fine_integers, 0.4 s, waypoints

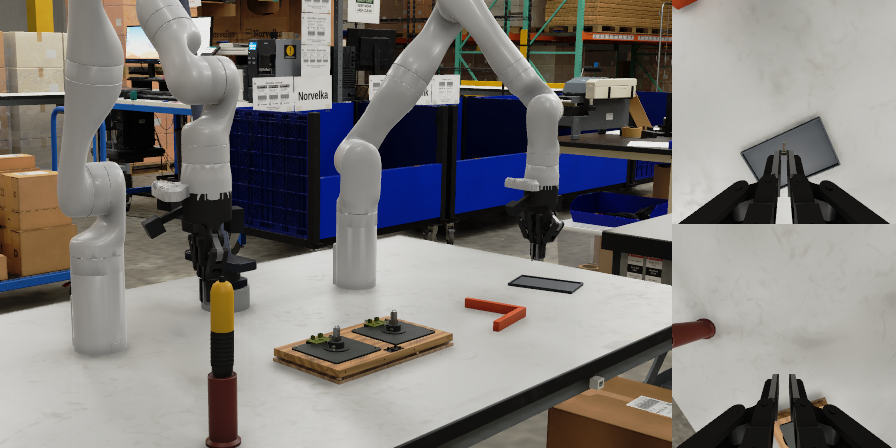R 379 -331 931, 0 0 -100, -94 35 0, 11. L 365 599 853, 0 -1 -100, -98 19 0, 6. Camera 1469 -1156 1275, -69 70 -18, 71 71 1
37940,-33104,93085,-17934,25782,36,1100,36521,59861,85338,19958,-24181,47,618

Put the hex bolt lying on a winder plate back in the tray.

37946,-33094,93093,-17940,25802,8,1100,36297,66110,82081,20174,-24077,-76,0
